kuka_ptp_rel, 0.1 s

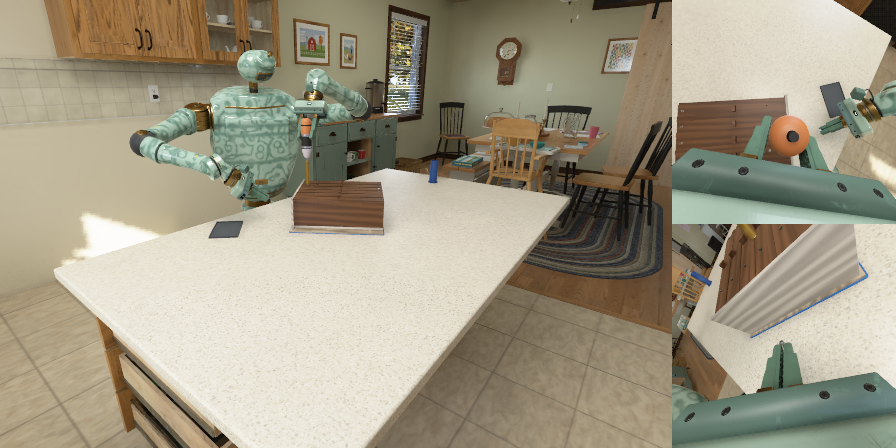R joints 87 44 -93 101 -73 43 -33, 508 -47 846, 1 80 -60, 82 -35 -45, 2. L joints 107 34 -69 99 115 -101 55, 588 93 1073, 40 -34 -85, -65 -76 -1, 35. Torso joints 229. Base. Camera 1854 -268 1240, -88 33 -35, 35 94 0

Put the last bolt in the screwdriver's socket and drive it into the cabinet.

R: PTP_REL {A1 -3.88, A2 -0.95, A3 3.94, A4 -1.02, A5 2.52, A6 0.41, A7 -11.34}
R: GRIP(3.8)
L: PTP_REL {A1 -0.14, A2 -0.99, A3 0.34, A4 1.91, A5 0.68, A6 0.68, A7 -0.34}
L: GRIP(0.0)
